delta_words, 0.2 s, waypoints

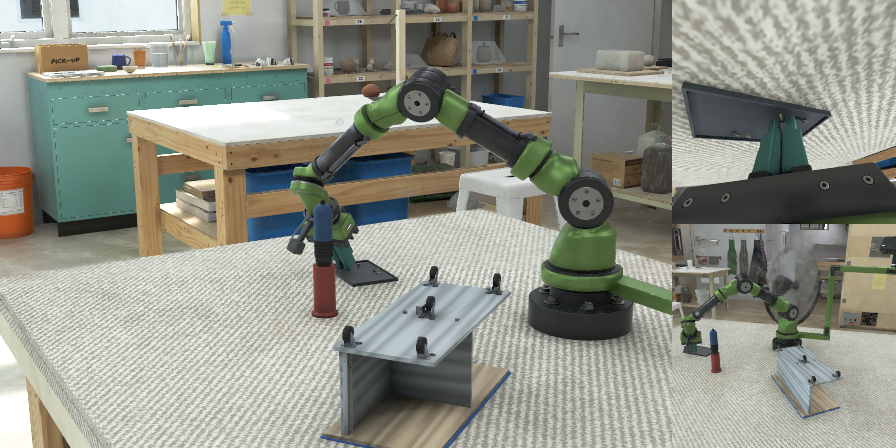R 10 515 1853, 31 83 46, -83 0 56, 6. Camera 540, 0 23 97, 100 2 0

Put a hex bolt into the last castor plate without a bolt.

R right 4 up 14 near 5 ccw 1 close 6
